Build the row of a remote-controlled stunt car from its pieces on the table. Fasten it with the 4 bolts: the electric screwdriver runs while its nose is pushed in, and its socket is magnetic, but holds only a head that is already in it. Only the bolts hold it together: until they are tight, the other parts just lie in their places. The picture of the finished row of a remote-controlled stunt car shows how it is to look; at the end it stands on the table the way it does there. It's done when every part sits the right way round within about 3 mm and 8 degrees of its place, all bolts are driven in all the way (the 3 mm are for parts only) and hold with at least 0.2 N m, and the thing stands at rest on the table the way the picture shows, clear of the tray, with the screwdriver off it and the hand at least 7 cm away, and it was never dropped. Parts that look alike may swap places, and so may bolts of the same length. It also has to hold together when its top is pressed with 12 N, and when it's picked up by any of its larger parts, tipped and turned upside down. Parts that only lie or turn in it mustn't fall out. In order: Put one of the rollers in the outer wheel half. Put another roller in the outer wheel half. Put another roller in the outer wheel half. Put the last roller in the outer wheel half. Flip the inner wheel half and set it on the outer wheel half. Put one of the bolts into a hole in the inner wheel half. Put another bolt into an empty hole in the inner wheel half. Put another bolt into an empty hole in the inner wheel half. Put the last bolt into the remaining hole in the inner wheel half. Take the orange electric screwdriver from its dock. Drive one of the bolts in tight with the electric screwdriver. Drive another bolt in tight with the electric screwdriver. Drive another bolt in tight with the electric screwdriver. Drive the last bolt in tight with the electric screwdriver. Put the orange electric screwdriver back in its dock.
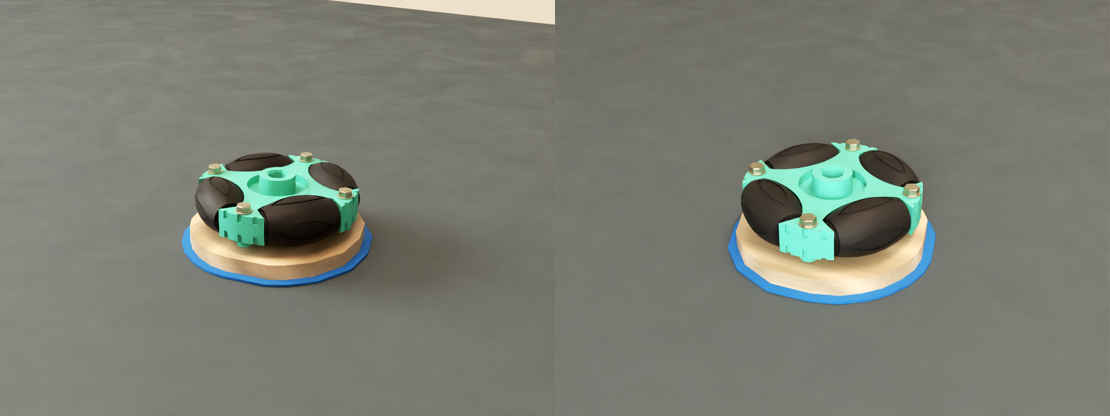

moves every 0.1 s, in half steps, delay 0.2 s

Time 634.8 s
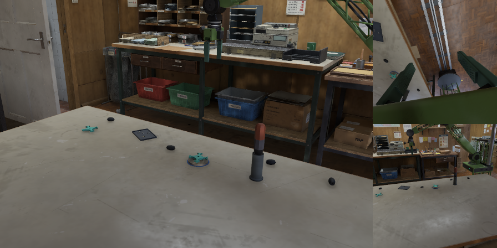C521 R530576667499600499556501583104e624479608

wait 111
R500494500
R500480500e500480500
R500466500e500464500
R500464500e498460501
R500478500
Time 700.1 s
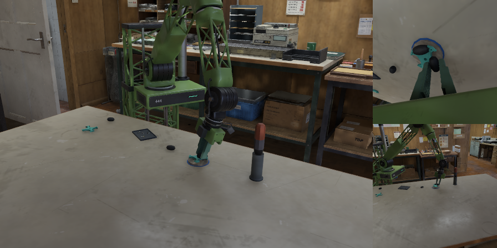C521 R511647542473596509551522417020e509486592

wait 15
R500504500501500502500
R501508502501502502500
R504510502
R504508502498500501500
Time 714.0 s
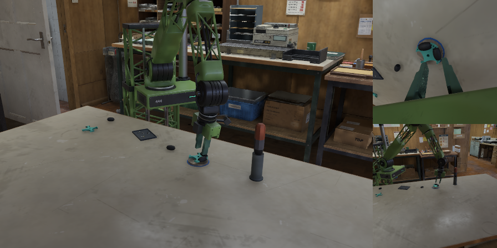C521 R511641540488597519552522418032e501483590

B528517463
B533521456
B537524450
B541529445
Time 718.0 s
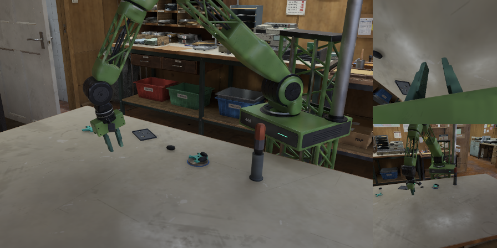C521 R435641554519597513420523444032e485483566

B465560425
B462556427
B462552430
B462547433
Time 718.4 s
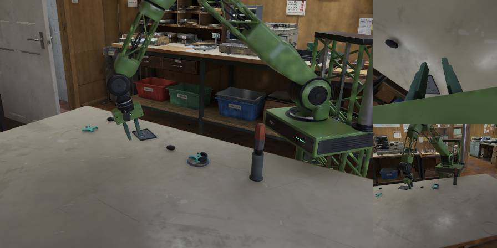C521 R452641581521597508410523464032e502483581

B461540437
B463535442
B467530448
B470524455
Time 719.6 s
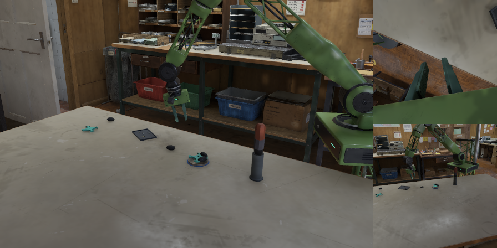C521 R493641624522597501403522497032e541483607

hold
hold
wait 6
R497500502500502500500
R489500505501504502500
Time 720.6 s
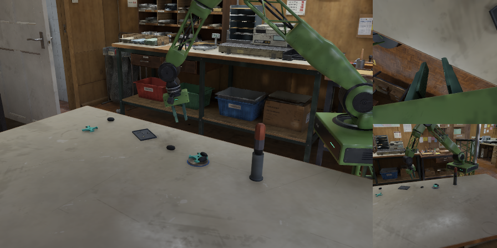C521 R493641624523597501403523497032e541483607

R479502508501508502500
R471502511503510501500
R458502519504516502500
R444500523505522504500
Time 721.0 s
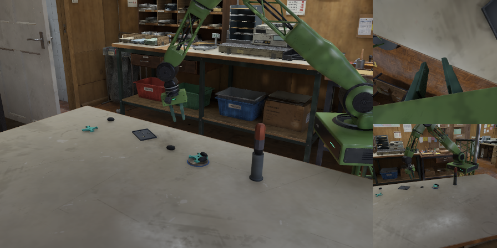C521 R489641626522598501402522502032e540484608

R431502529506528506500
R421502532506532506500
R419502536506532506500
R421500535505534508500
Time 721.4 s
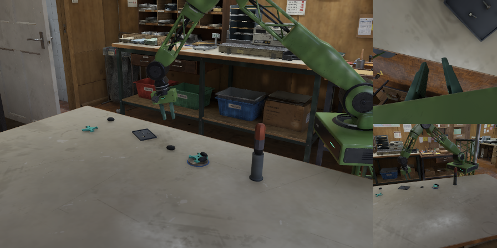C521 R474642632519598500404518523032e535491611

R422500534505534508500
R422502534506534506500
R421504532504534507500
R423500531505534508500
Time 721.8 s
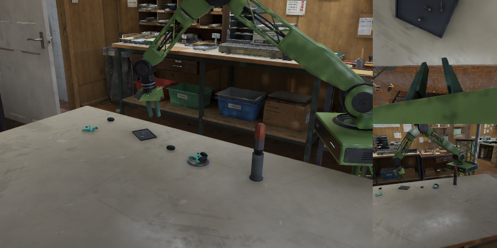C521 R457642640514599500413513548032e529500615

R426498532504534507500
R424502533504534507500
R422504537503536508500
R421502535503536508500
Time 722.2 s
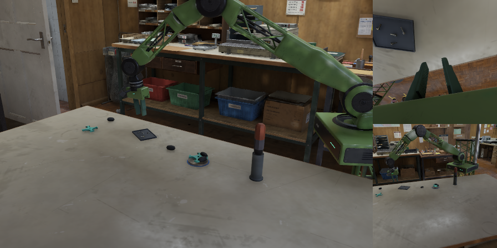C521 R440642647510600500428507569032e523511618

R423504536503534508500
R424504533503534508500
R421504535503534508500
R413506535501534506500
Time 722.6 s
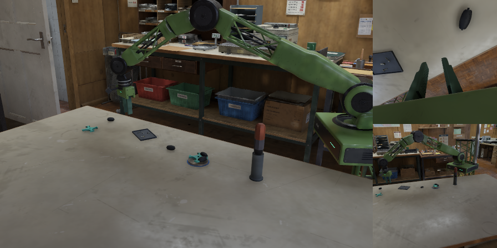C521 R423642654505600499450503586032e517525623

R421512532501532506500
R436518530501526506500
R459520521500516504500
R477524509499510503500
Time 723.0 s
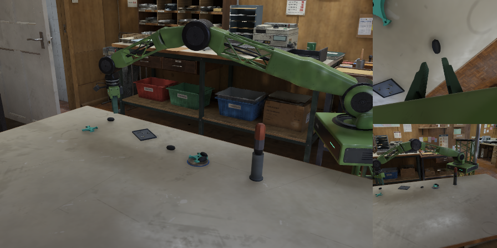C521 R406644661501600499471501596032e510546626

R489520502
R496516500
R498510501
hold
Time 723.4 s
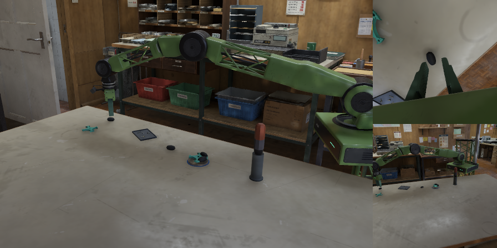C521 R403649662500600499475501597032e508554627

hold
hold
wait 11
R501500497501500502500
R499500494500498504500
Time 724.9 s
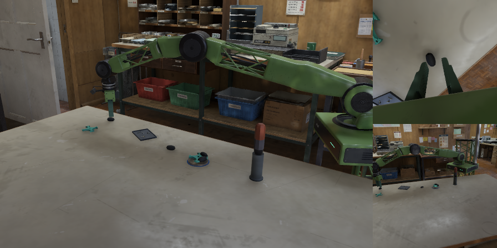C521 R403649662500600499475501597032e508554627

R499500491497496507500
R497506492496496509500
R497512492497496511500
R497516492498496508500
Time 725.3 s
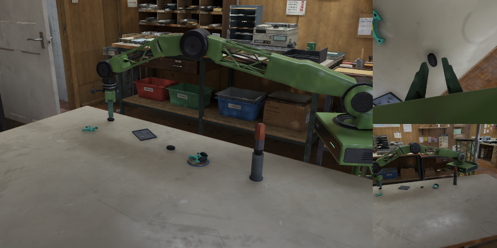C521 R403649661496600498474501596032e509549627

R500516496
R500516500
R500512500
R500508500
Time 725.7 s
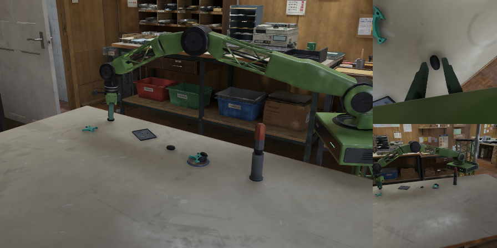C521 R402653660491600497472501596032e510548627

R500504500
R500502500500500500481
hold
hold
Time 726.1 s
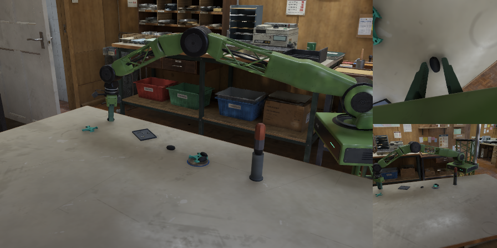C521 R402654660491600497472501596032e510549627

hold
hold
hold
R500500500500500500504
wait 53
R500496500
R500488500
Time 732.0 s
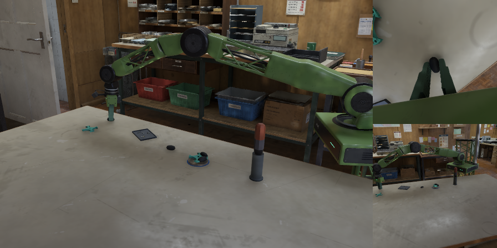C521 R402654660491600497472501596020e510549627

R502478499500502500500
R504468495500504500500
R513464487499508498500
R530464469500512496500
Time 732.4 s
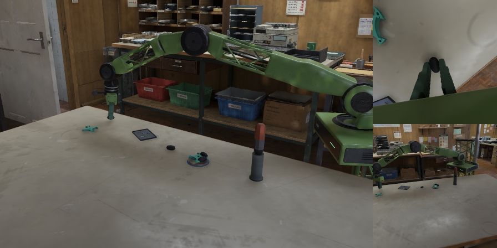C521 R403650659491600497473501596020e511545627

R545468451499514494500
R558478434499518494500
R567492426499520491500
R570498423499522491500
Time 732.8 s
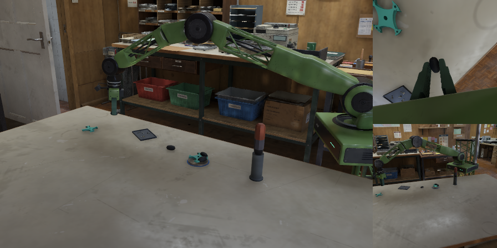C521 R412643649494600497484502599020e515529621

R569500422499522491500
R569498422499524491500
R569496422499524491500
R570494423499524491500
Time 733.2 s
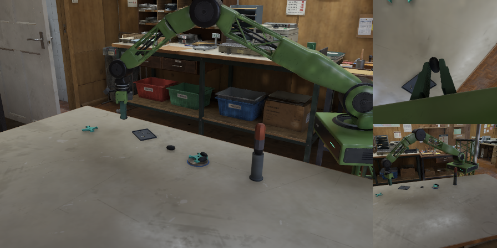C521 R428643632499600497502503600020e520514611

R569496422499524491500
R570496419501524490500
R570498419501524490500
R570498419501524490500
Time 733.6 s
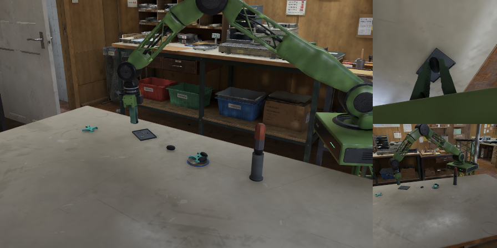C521 R444642615505600497521502598020e525502601

R569500422501526490500
R568498420503526489500
R569498422504524491500
R568498420502524492500
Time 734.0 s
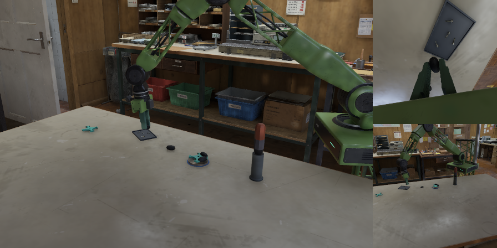C521 R459642597511599497539498592020e529494590

R569500422502524492500
R567500423504524491500
R567498423504524491500
R570500423504524491500
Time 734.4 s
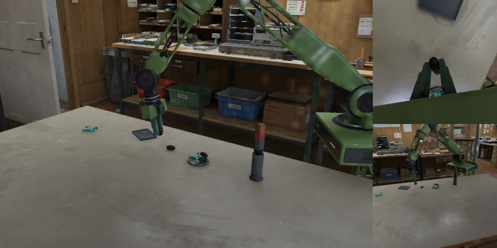C521 R475642580517599497555493583020e533487579

R572500422504522491500
R570498423504522491500
R569500425505522492500
R570502423505520492500
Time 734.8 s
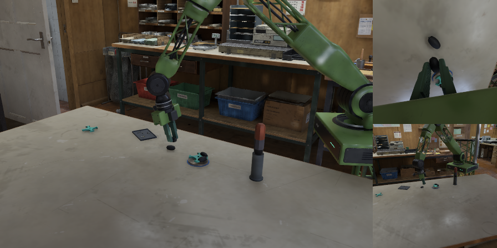C521 R491642563523597497569486571020e537483568

R566504428505518492500
R553510441503516493500
R537514458501512494500
R520518476501506497500
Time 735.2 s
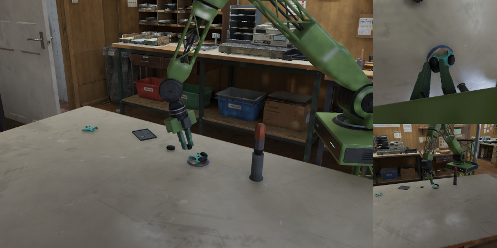C521 R505643547527596497577480560020e541480557

R510520489502504499500
R502516496
R500510500
hold
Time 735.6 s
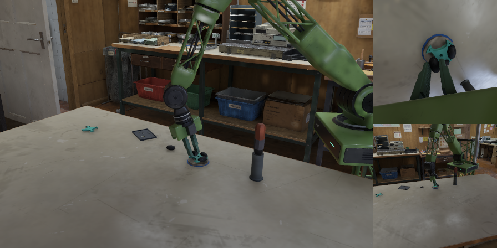C521 R508647544528596497579478557020e539482554

hold
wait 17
R497504499499500498500
R494508499496500498500
R493510500496500498500
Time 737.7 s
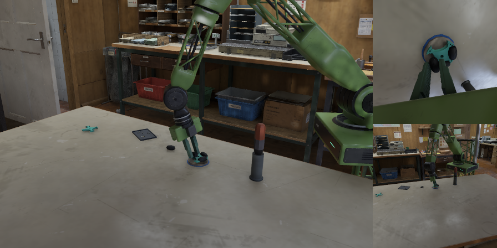C521 R508648544529596497579478557020e538483554

R497508502
R499508503
R499506503
R499506503504500502500
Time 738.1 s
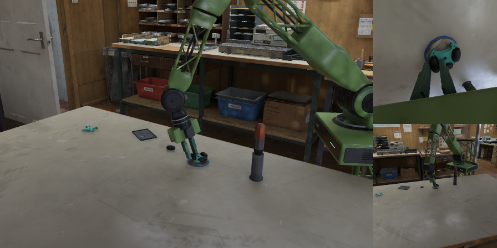C521 R507649544530595495579478558020e537485555

R498504501510500508500
R498504501517500513500
R499504503523500514500
R498504501519500512500
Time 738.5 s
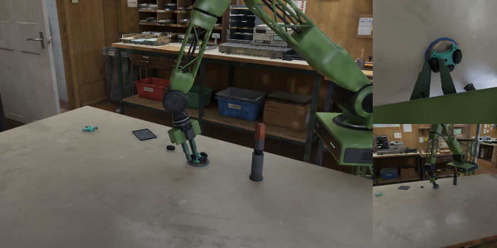C521 R506651545525597502580478556020e538484552

hold
R500500500503498501514
R500500500500498500508
R500498500
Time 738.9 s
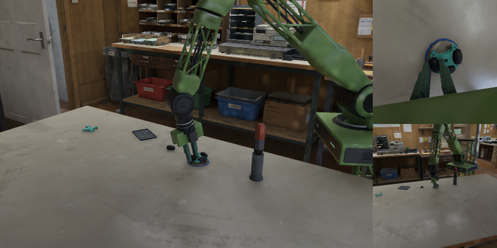C521 R506651545520597511581478555026e539484548

hold
hold
hold
hold
hold
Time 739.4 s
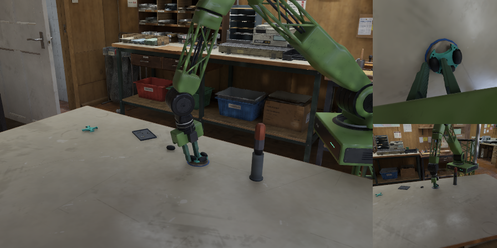C521 R506651545520598510581478555028e539484548

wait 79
R500492500
R498482501
R496474505498494501500
R491472512497486502504
R478470530493476504500
R464474548490466506500
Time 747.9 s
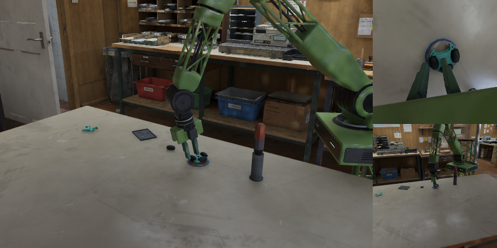C521 R506647546519598510579479558028e542480550

R452484563486456508500
R444494570486448511500
R442504574489446512500
R445508571489450512500
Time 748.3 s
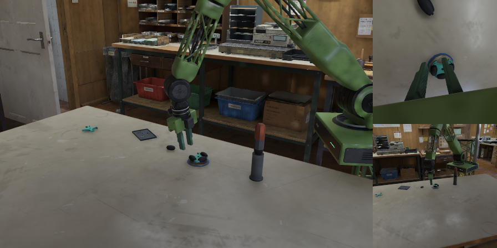C521 R497642557511599506560489580032e543477562

R454514559492458510500
R466520547495468508500
R478524525497480507500
R491520512498490504500
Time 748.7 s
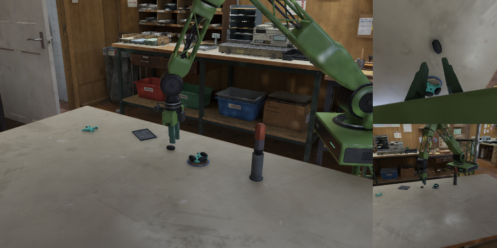C521 R486644572502600501529499596032e539481573

R497514502
R498510501
R500506500
hold
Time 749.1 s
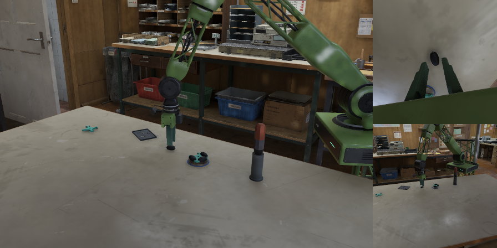C521 R483649574500600499522501598032e537483574

hold
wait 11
R500502500
R499506498501500497500
R499514498500500496500
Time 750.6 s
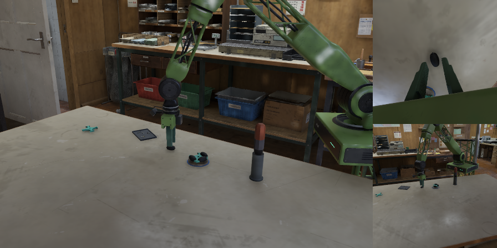C521 R484649574500600499522501598032e537483574

R499520498
R502518499499502498500
R502512499
R500508500
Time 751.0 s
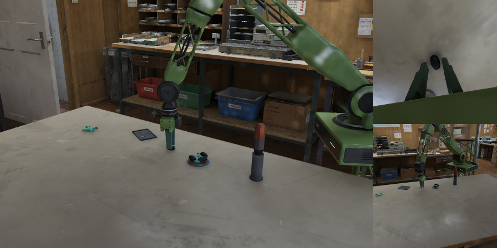C521 R483653574502600499523501597032e534486574

R500506500
R500504500
hold
R500500500500500500481
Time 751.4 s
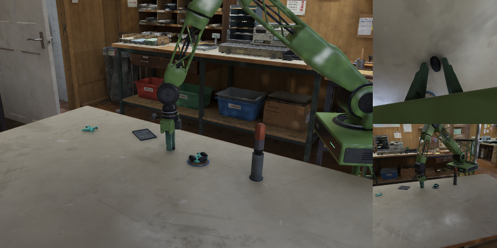C521 R483654574502600499523501597032e533487574

hold
hold
hold
hold
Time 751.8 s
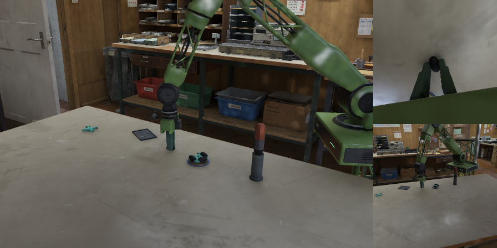C521 R483654574502600499523501597020e533487574

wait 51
R500494500
R501488502
R502476499499494498500
R504468495499486494500
R517462485496476490500
